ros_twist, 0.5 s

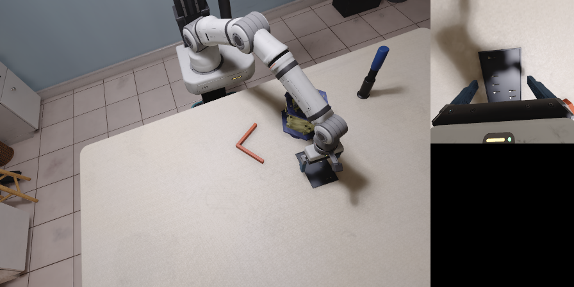R 704 269 38, 0 0 -100, 3 -100 0, 110. Base. Camera 1062 -42 937, -53 -2 -85, 23 96 -17

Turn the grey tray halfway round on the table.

twist: {linear: {x: -0.010, y: -0.001, z: -0.044}, angular: {x: 0.00, y: 0.00, z: 0.02}}
gripper: {position: 0.110}
cmd_vel: {linear: {x: 0.000, y: 0.000}, angular: {z: 0.000}}
